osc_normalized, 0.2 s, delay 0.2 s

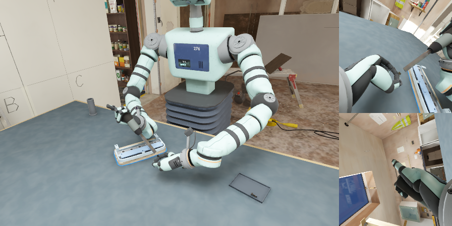R 568 -29 269, 20 34 92, 92 -38 -7, 0, tips 61 77 65, 17 31 73, 4 23 62. L 556 95 78, -45 -81 -37, -89 37 26, 0, tips 15 -34 90, 16 -45 91, 5 -38 53. Base. Camera 1032 457 549, -75 -49 -44, -52 85 -4

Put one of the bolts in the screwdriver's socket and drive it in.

[0.000, 0.000, 0.000, 0.000, 0.000, 0.000, 1.00, 0.000, 0.000, 0.000, 0.000, 0.000, 0.000, 0.000, 0.000, 0.000, -0.001, -0.005, 0.003, -0.006, -0.007, -0.001, 1.00, 0.000, 0.000, 0.000, 0.000, 0.000, 0.000, 0.000, 0.000, 0.000, 0.000, 0.000, 0.000]
